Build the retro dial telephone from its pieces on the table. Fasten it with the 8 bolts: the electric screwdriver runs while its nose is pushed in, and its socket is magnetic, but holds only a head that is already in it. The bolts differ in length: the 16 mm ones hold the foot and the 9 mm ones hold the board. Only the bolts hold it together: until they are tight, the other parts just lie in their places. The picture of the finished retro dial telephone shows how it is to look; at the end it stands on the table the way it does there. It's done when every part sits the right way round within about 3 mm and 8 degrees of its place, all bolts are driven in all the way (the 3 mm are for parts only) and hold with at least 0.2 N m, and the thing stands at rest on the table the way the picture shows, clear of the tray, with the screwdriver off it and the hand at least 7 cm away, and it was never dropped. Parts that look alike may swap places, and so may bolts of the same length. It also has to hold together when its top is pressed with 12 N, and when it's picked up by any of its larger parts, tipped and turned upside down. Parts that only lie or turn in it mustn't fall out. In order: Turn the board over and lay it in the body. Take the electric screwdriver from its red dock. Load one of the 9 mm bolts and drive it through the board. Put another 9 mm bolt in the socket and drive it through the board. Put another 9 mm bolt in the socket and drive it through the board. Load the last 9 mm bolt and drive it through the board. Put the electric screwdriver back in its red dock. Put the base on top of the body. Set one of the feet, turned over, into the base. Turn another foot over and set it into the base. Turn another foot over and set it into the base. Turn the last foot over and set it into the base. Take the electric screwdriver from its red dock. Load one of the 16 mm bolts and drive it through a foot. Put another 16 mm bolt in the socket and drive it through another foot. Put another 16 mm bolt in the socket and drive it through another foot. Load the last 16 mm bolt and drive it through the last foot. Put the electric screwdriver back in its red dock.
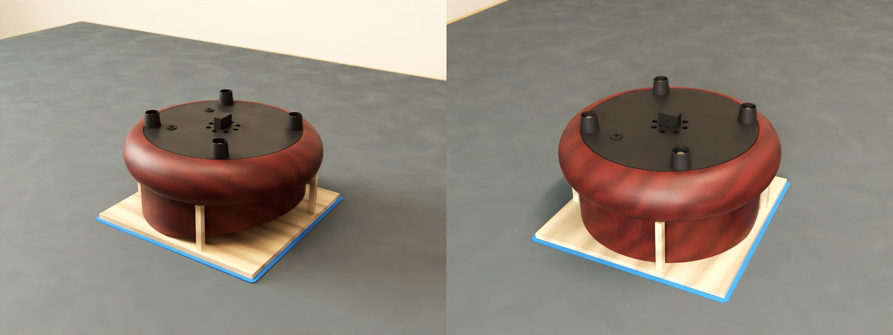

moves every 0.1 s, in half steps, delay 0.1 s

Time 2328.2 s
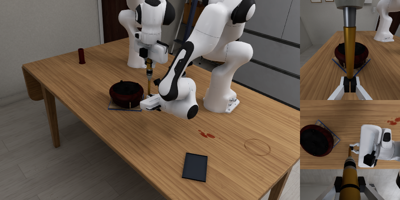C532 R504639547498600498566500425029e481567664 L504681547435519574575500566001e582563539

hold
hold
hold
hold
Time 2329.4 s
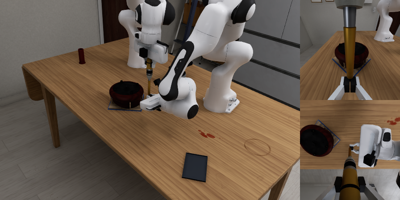C532 R504639547498600498566500425029e481568664 L504681547435519574575500566007e582563539

hold
hold
hold
hold
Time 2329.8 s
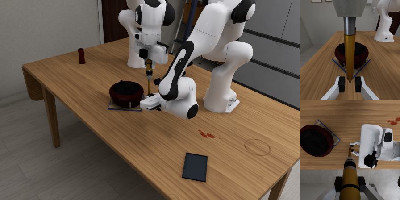C532 R504640547498600498566500425029e481568664 L504680547435519574575500566018e582563539

hold
hold
hold
hold
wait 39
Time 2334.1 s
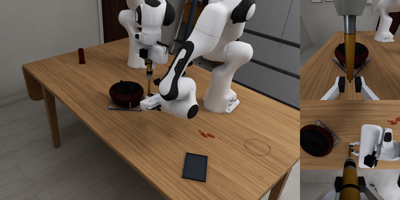C532 R504640547498600498566500425029e481568664 L504680547435519574575500566018e582563539

hold
hold
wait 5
R491498512 L505500494
R477494532 L516496481
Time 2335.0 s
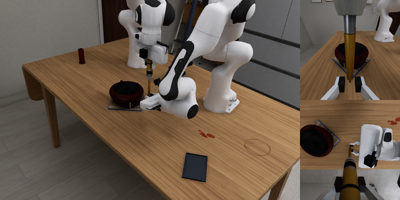C532 R504640547498600498566500425029e481568664 L504680547435519574575500566018e582563539

R458488554 L526494471
R445484574 L527492470
R438482584 L520494477
R436480588
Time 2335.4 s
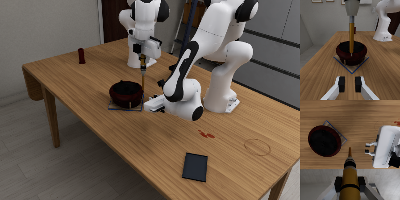C532 R495638560498600497566499425029e480560675 L509679542435519573575500566018e584563539

R434482589
R433486588 L500500503
R433492588
R435496586
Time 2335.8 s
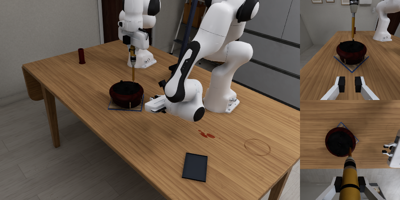C532 R481635578498600497566499425029e482552693 L510679541435519574575500566018e585562539

R437504587501500502500 L500500500
R438514584
R450524570
R464530549
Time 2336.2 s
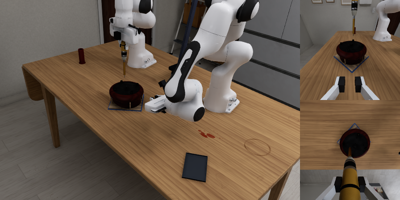C532 R469637596498600497566499425029e486550709 L510679541435519574575500566018e585562539

R480532527
R491530512
R500522503
R500510500
